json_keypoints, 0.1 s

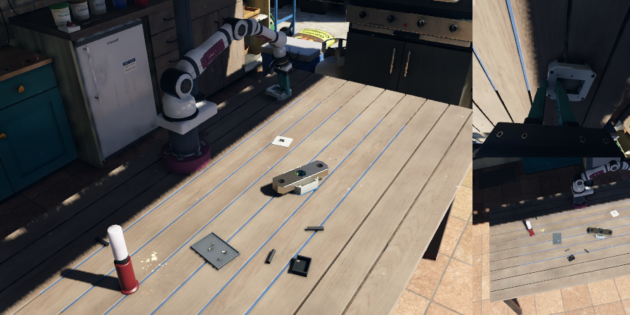R 35 595 33, 2 21 -98, -99 10 0, 17. Camera 943 -900 860, -52 65 -56, 80 60 -4
{"arm": {"points": [31.8, 569.3, 150.6, 53.1, 593.1, 33.4, 16.0, 596.9, 33.4]}}

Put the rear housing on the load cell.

{"arm": {"points": [32.6, 567.3, 156.6, 45.6, 591.9, 39.4, 25.7, 594.1, 39.4]}}
